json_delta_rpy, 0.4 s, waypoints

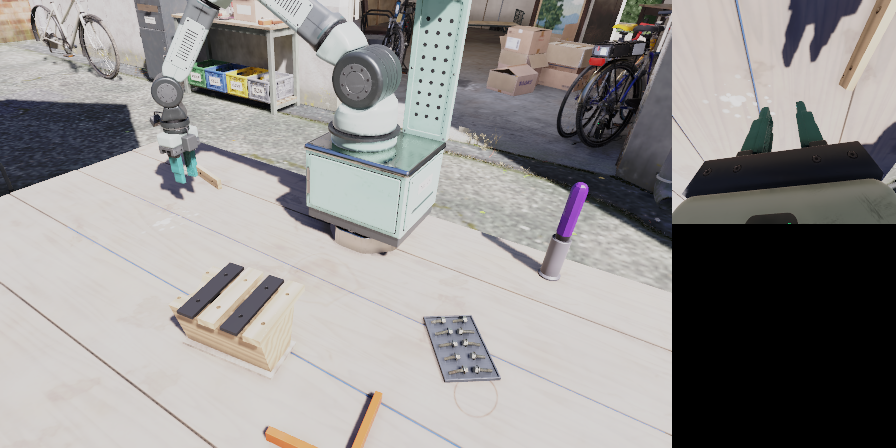R 166 -469 92, -1 3 -100, -99 -12 0, 34. Camera 817 419 596, -72 -45 -53, -55 84 2

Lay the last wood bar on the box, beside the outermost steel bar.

{"arm": {"position": {"x": -124.4, "y": -72.9, "z": -35.9}, "rotation": {"roll": -2.2, "pitch": -0.6, "yaw": -20.9}}}
